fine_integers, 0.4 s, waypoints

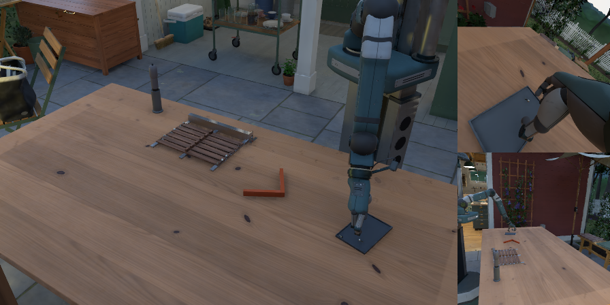R 467 451 37, -13 12 -98, 85 53 -4, 34, tips 15 12 114, 16 79 111, 6 44 74. Base. Camera 1239 1015 880, -43 -71 -55, -85 52 -1
46695,45142,3682,-14435,-25942,-711,3430,1548,1187,11378,1572,7870,11072,617,4365,7437,0,0,0

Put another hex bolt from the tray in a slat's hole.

49721,45480,2949,-14632,-26171,-1536,1161,1699,2800,10655,1746,6284,10793,611,4292,7389,-2,1,2
